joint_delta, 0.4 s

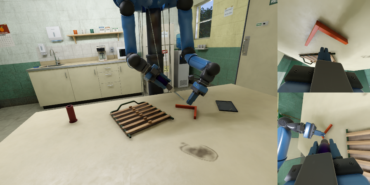R joints -6 4 96 48 -82 -19, 496 -2 195, 16 76 -63, 50 -61 -61, 39. L joints 6 10 74 32 -88 82, 490 138 67, 1 -53 -85, 100 0 1, 2. Torso joints 774. Base. Camera 1224 -130 412, -94 -4 -33, -2 100 -8

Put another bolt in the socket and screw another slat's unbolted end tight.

R500500502500500500491 L488494522500493519498 B500500500
